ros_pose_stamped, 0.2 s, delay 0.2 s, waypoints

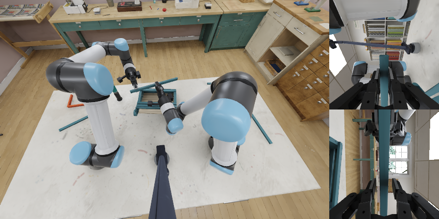R 382 -18 301, 97 26 1, 0 0 100, 36. L 394 115 301, -97 -26 0, 0 0 -100, 18. Camera -94 -7 847, 49 -6 -87, -11 -99 0
right_pose: {position: {x: 0.3815, y: -0.0176, z: 0.3007}, orientation: {x: 0.430, y: 0.559, z: 0.562, w: 0.431}}
right_gripper: {position: 0.0365}
left_pose: {position: {x: 0.3936, y: 0.1152, z: 0.3014}, orientation: {x: -0.431, y: -0.561, z: 0.560, w: 0.431}}
left_gripper: {position: 0.0184}

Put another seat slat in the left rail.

right_pose: {position: {x: 0.3527, y: -0.0257, z: 0.3008}, orientation: {x: 0.430, y: 0.559, z: 0.563, w: 0.431}}
left_pose: {position: {x: 0.3932, y: 0.1148, z: 0.3017}, orientation: {x: -0.430, y: -0.563, z: 0.561, w: 0.427}}
left_gripper: {position: 0.0005}
